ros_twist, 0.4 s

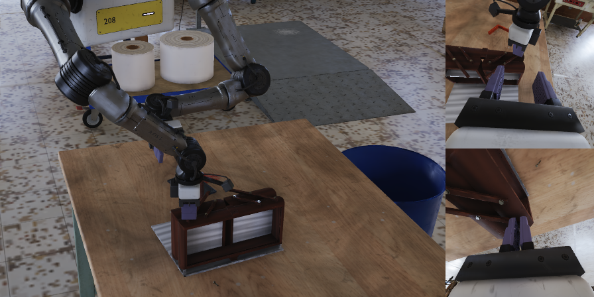R 499 -71 183, 0 0 -100, 85 -53 0, 6. L 341 -25 274, 90 -26 -36, -27 -96 0, 54. Base. Camera 1778 -906 1174, -71 52 -46, 58 81 2

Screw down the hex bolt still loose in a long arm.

right_twist: {linear: {x: 0.000, y: 0.000, z: 0.000}, angular: {x: 0.00, y: 0.00, z: 0.02}}
right_gripper: {position: 0.000}
left_twist: {linear: {x: 0.000, y: 0.000, z: 0.000}, angular: {x: 0.00, y: 0.00, z: 0.00}}
left_gripper: {position: 0.054}
cmd_vel: {linear: {x: 0.000, y: 0.000}, angular: {z: 0.000}}
